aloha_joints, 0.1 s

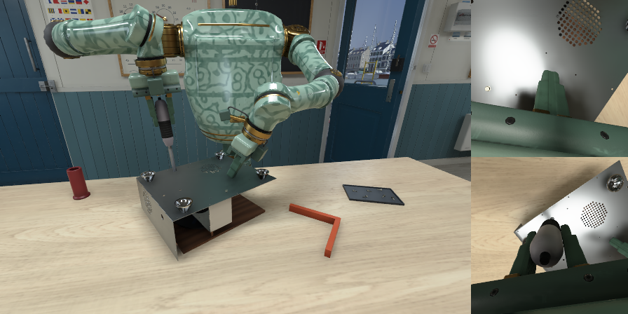R joints 87 56 -85 118 -122 113 16, 375 -229 253, -18 5 -98, -16 98 8, 31. L joints 65 6 -75 66 113 -93 134, 451 -56 121, -27 -39 -88, -81 59 -2, 0. Torso joints 362. Base. Camera 980 -120 364, -93 13 -35, 14 99 -1
[1.143, 0.111, -1.303, 1.156, 1.970, -1.620, 2.346, 0.00, 1.524, 0.977, -1.480, 2.063, -2.124, 1.975, 0.271, 0.28, 0.362, 0.000, 0.000, 0.000]

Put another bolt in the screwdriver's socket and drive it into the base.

[1.138, 0.093, -1.314, 1.114, 1.950, -1.620, 2.332, 0.00, 1.494, 1.010, -1.475, 2.037, -2.097, 1.936, 0.216, 0.19, 0.361, 0.000, 0.000, 0.000]
